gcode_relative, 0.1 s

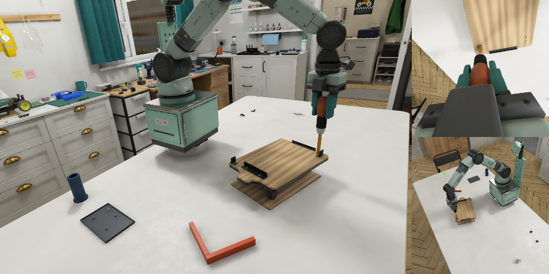R 555 29 241, 0 1 -100, -95 30 0, 34. Camera 717 -763 517, -57 71 -41, 80 59 -8

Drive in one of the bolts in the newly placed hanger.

G91 G1 X0.0 Y-0.1 Z-0.8 A0.0 B0.0 C0.0 S24.4
